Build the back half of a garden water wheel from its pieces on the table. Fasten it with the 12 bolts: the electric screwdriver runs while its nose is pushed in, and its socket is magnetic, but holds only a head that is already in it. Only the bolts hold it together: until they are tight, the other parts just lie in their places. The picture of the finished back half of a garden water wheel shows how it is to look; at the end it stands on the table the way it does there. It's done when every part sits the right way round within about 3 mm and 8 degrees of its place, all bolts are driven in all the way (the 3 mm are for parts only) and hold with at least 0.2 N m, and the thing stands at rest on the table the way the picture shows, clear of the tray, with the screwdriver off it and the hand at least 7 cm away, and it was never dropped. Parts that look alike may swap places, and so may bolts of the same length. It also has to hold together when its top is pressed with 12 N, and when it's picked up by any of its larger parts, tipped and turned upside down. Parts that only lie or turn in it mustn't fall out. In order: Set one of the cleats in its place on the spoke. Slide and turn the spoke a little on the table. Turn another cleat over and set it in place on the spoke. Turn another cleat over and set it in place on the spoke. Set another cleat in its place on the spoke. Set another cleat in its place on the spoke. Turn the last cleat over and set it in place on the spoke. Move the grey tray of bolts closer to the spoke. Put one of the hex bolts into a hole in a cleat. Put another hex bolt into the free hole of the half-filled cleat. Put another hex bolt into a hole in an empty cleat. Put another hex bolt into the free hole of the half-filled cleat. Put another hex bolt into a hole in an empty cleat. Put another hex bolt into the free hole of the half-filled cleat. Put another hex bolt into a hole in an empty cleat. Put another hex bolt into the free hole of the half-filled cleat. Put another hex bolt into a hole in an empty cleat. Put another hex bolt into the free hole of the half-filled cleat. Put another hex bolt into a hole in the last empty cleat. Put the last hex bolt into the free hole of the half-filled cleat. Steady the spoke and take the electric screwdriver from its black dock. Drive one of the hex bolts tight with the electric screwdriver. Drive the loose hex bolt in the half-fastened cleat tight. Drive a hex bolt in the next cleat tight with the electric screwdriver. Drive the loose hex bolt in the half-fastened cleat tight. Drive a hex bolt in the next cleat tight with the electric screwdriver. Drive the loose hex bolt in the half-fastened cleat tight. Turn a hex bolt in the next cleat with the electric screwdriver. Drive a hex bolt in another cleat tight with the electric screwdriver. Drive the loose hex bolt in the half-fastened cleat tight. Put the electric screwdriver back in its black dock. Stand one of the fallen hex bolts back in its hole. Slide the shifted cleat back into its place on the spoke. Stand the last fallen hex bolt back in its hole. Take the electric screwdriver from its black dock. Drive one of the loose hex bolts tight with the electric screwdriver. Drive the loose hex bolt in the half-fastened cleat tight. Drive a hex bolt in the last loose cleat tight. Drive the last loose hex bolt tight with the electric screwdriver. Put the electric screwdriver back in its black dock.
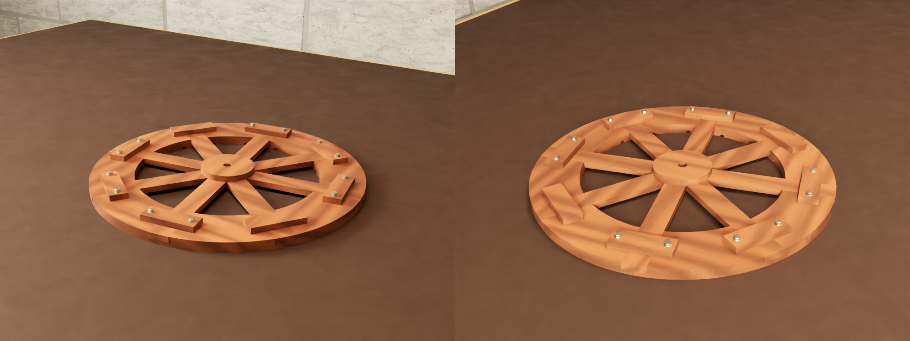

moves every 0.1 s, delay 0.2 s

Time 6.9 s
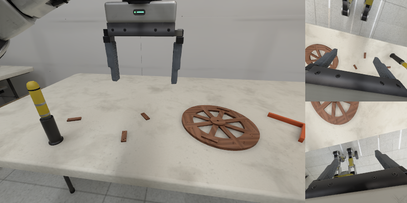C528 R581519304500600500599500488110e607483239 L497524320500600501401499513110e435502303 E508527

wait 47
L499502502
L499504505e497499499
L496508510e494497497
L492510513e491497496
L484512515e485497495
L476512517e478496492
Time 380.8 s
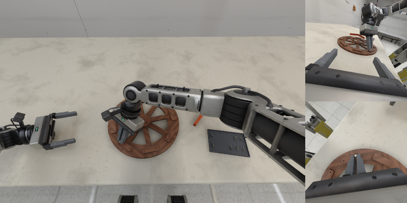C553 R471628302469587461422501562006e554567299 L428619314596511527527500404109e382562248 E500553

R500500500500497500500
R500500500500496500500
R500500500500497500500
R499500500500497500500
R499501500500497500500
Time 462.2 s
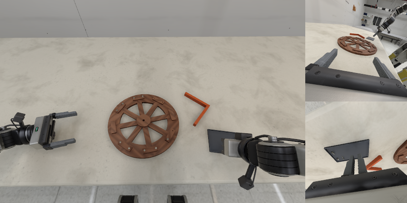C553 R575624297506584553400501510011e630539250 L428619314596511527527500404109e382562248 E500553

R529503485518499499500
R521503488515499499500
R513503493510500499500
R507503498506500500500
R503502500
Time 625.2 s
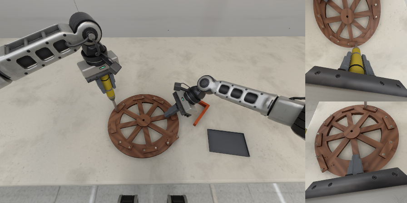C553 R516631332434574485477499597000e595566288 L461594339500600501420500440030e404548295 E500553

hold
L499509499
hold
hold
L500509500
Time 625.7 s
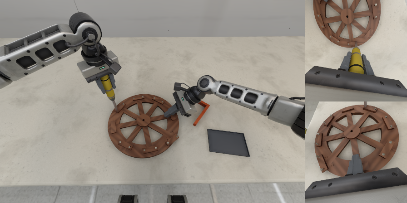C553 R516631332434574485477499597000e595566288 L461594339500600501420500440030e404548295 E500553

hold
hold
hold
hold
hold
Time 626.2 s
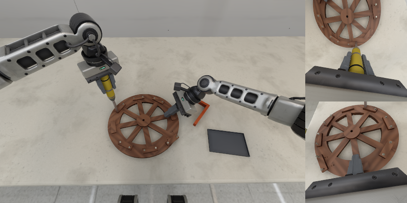C553 R516631332434574485477499597000e595566288 L461594339500600501420500440030e404548295 E500553

L500509500
hold
hold
hold
hold
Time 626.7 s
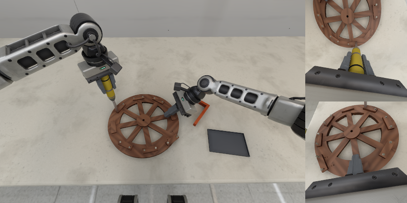C553 R516631332434574485477499597000e595566288 L461594339499600501420500440030e405548295 E500553

hold
L499508500
L499506500
L499504499
L500501499
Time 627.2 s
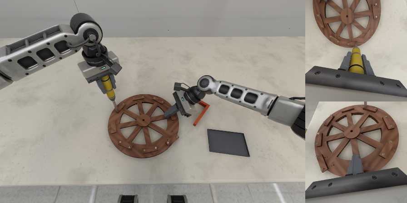C553 R516631332434574485477499597000e595566288 L461594339500600501420500440030e404548295 E500553

L500497499
L501493499
L501487497
L502481494
L503484490
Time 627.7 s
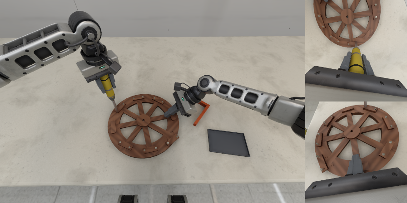C553 R513632327434574485477500597000e591567282 L458592333499600501420500441030e400548291 E500553

L505487484
L507490478e495493498
L509493473e493488498
L509496470
L508499470
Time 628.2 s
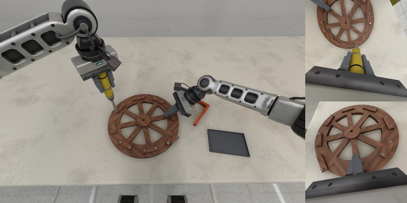C553 R516631332434574485477500597000e595565288 L464585329499600501420500440030e402543294 E500553

L507501468
L507502467
L507503469
L506503473
L505503479
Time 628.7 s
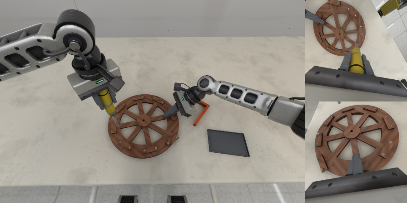C553 R516631332434574485477500597000e595566288 L469585310499600501420500440030e400545292 E500553

L504504484e500496501
L503503490
L501501496e498493501
L500501499
hold
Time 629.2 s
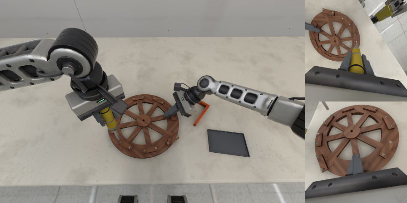C553 R516631332434574485477500597000e595566288 L470587302499600500420500440030e400543293 E500553

hold
hold
hold
hold
hold
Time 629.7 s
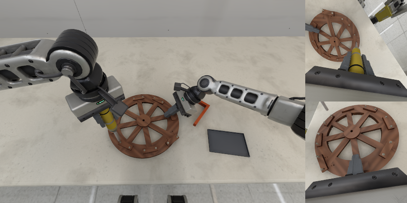C553 R516631332434574485477500597000e595566288 L470587302499600500420500440030e400543293 E500553

hold
hold
hold
hold
hold
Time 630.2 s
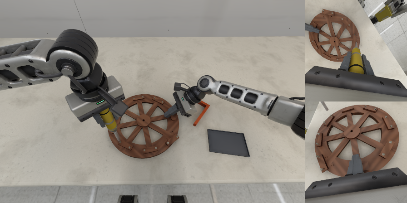C553 R516631332434574485477500597000e595566288 L470587302499600500420500440030e400543293 E500553

hold
hold
hold
hold
hold
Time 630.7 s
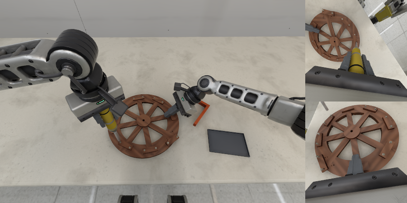C553 R516631332434574485477500597000e595566288 L470587302499600500420500440030e400543293 E500553

hold
hold
hold
hold
hold
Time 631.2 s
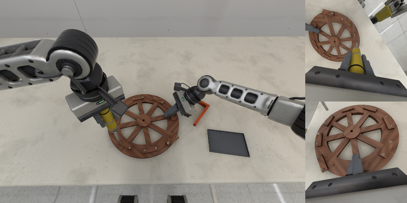C553 R516631332434574485477500597000e595566288 L470587302499600500420500440030e400543293 E500553

hold
hold
hold
hold
hold
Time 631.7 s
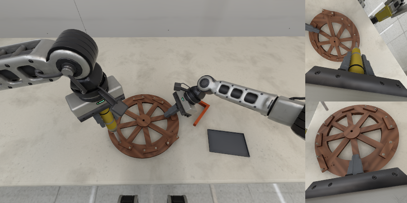C553 R516631332434574485477500597000e595566288 L470587302499600500420500440030e400543293 E500553

hold
hold
hold
hold
hold
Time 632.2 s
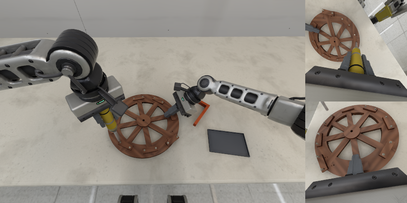C553 R516631332434574485477500597000e595566288 L470587302499600500420500440030e400543293 E500553

hold
hold
hold
hold
hold
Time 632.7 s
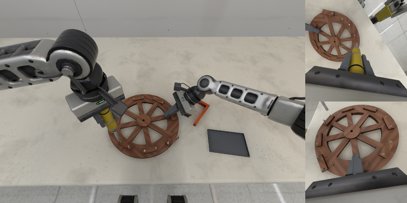C553 R516631332434574485477500597000e595566288 L470587302499600500420500440030e400543293 E500553

hold
hold
hold
hold
hold
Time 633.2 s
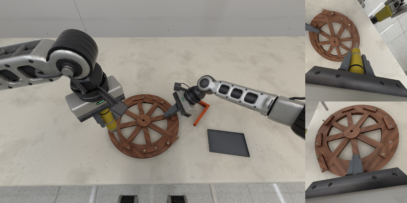C553 R516631332434574485477500597000e595566288 L470587302499600500420500440030e400543293 E500553

hold
hold
hold
hold
hold
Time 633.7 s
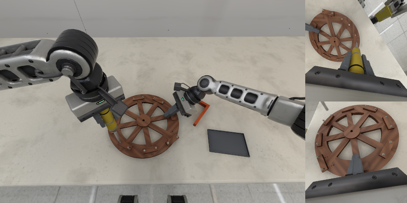C553 R516631332434574485477500597000e595566288 L470587302499600500420500440030e400543293 E500553

hold
hold
hold
hold
hold
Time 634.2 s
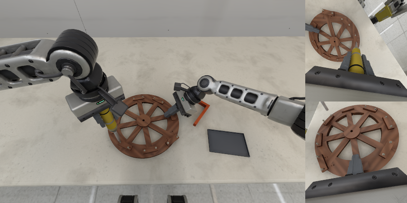C553 R516631332434574485477500597000e595566288 L470587302499600500420500440030e400543293 E500553

hold
hold
hold
hold
hold
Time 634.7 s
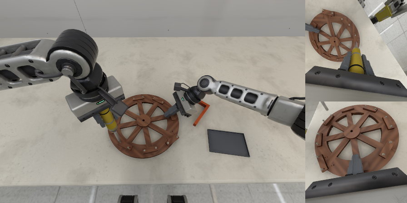C553 R516631332434574485477500597000e595566288 L470587302499600500420500440030e400543293 E500553

hold
hold
hold
hold
hold
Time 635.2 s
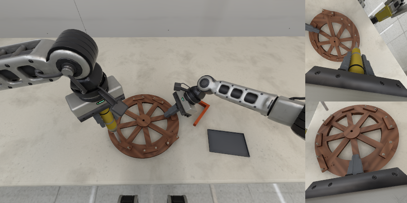C553 R516631332434574485477500597000e595566288 L470587302499600500420500440030e400543293 E500553

hold
hold
hold
hold
hold
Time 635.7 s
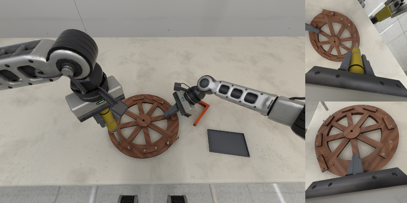C553 R516631332434574485477500597000e595566288 L470587302499600500420500440030e400543293 E500553

hold
hold
hold
hold
hold
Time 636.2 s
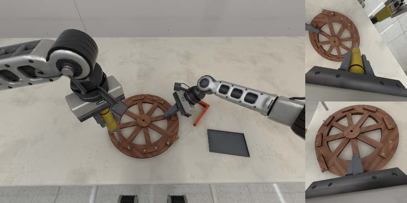C553 R516631332434574485477500597000e595566288 L470587302499600500420500440030e400543293 E500553

hold
hold
hold
hold
hold
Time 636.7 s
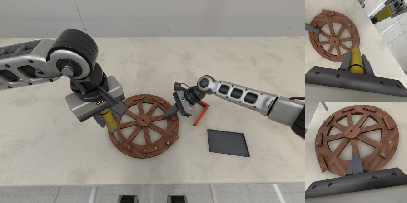C553 R516631332434574485477500597000e595566288 L470587302499600500420500440030e400543293 E500553

hold
hold
hold
hold
hold
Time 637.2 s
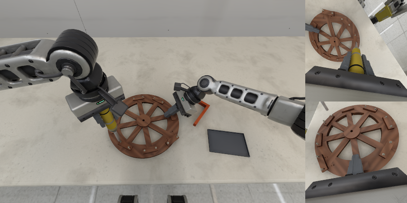C553 R516631332434574485477500597000e595566288 L470587302499600500420500440030e400543293 E500553

hold
hold
hold
hold
hold
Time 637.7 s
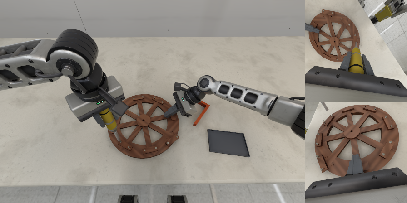C553 R516631332434574485477500597000e595566288 L470587302499600500420500440030e400543293 E500553

hold
hold
hold
hold
hold
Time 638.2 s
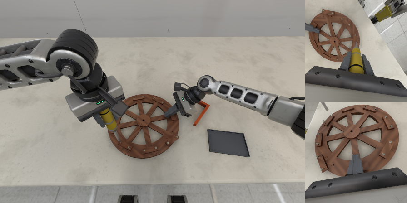C553 R516631332434574485477500597000e595566288 L470587302499600500420500440030e400543293 E500553

hold
hold
hold
hold
hold
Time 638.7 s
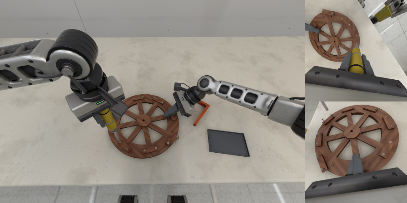C553 R516631332434574485477500597000e595566288 L470587302499600500420500440030e400543293 E500553

hold
hold
hold
hold
hold
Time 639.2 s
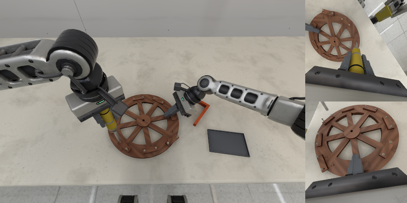C553 R516631332434574485477500597000e595566288 L470587302499600500420500440030e400543293 E500553

hold
hold
hold
hold
hold
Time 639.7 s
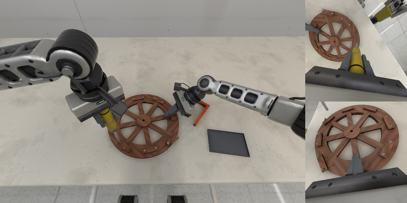C553 R516631332434574485477500597000e595566288 L470587302499600500420500440030e400543293 E500553

hold
hold
hold
hold
hold
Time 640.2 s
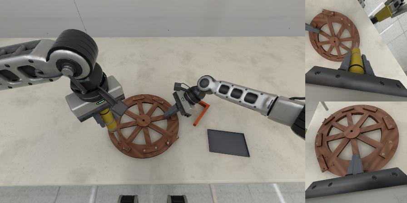C553 R516631332434574485477500597000e595566288 L470587302499600500420500440030e400543293 E500553

hold
hold
hold
hold
hold
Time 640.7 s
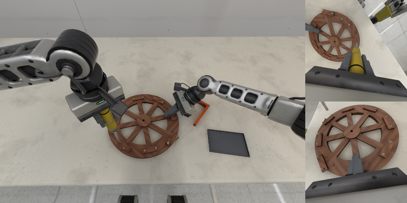C553 R516631332434574485477500597000e595566288 L470587302499600500420500440030e400543293 E500553

hold
hold
hold
hold
hold
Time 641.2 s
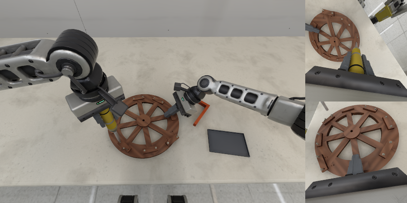C553 R516631332434574485477500597000e595566288 L470587302499600500420500440030e400543293 E500553

hold
hold
hold
hold
hold
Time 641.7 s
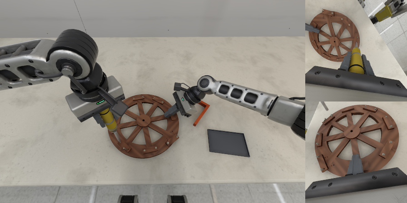C553 R516631332434574485477500597000e595566288 L470587302499600500420500440030e400543293 E500553

hold
hold
hold
hold
hold
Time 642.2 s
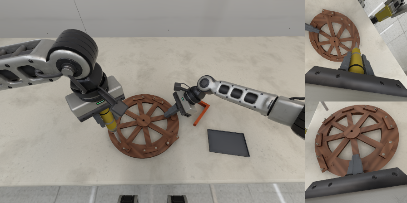C553 R516631332434574485477500597000e595566288 L470587302499600500420500440030e400543293 E500553

hold
hold
hold
hold
hold
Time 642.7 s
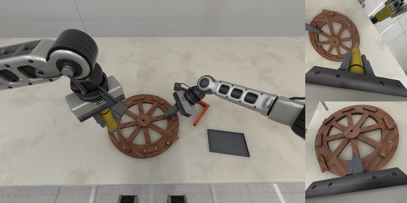C553 R516631332434574485477500597000e595566288 L470587302499600500420500440030e400543293 E500553

hold
hold
hold
hold
hold
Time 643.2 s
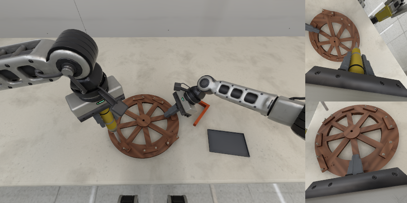C553 R516631332434574485477500597000e595566288 L470587302499600500420500440030e400543293 E500553

hold
hold
hold
hold
hold
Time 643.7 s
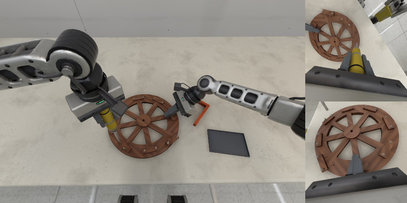C553 R516631332434574485477500597000e595566288 L470587302499600500420500440030e400543293 E500553

hold
hold
hold
hold
hold
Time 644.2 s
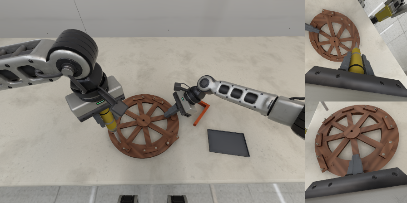C553 R516631332434574485477500597000e595566288 L470587302499600500420500440030e400543293 E500553

hold
hold
hold
hold
hold
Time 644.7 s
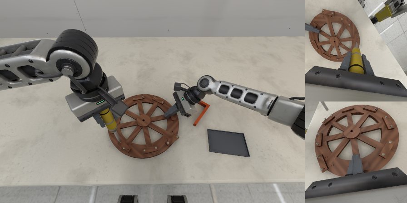C553 R516631332434574485477500597000e595566288 L470587302499600500420500440030e400543293 E500553

hold
hold
hold
hold
hold
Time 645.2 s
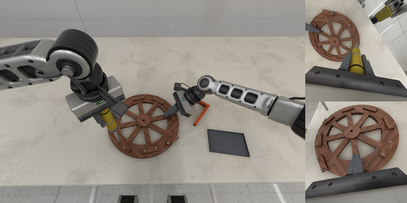C553 R516631332434574485477500597000e595566288 L470587302499600500420500440030e400543293 E500553

hold
hold
hold
hold
hold
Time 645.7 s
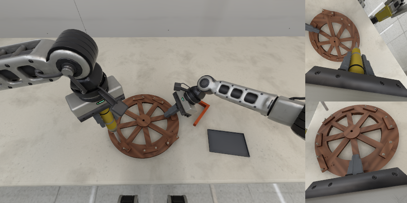C553 R516631332434574485477500597000e595566288 L470587302499600500420500440030e400543293 E500553

hold
hold
hold
hold
hold
